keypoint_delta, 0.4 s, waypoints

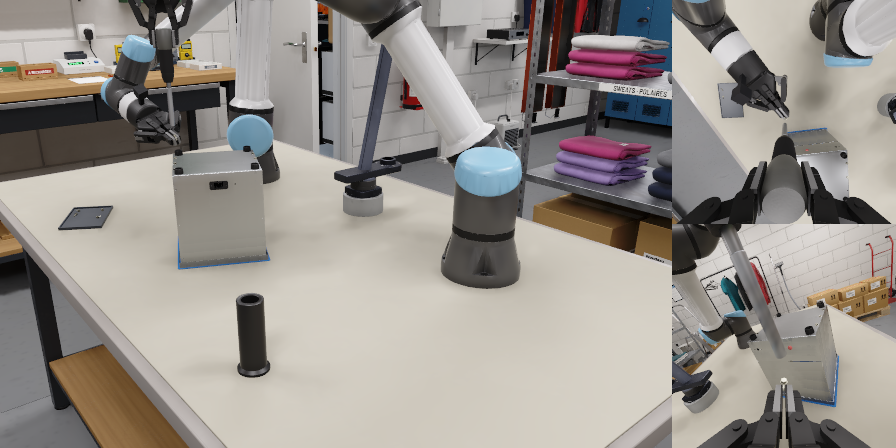R -384 319 1441, 66 26 -70, -74 33 -58, 3. L -372 92 1413, -1 100 -3, 99 1 11, 34. Camera 1275, 0 35 94, 100 0 0

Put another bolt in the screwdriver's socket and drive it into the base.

R500500500503498503497501498 L500505499490500500509500502
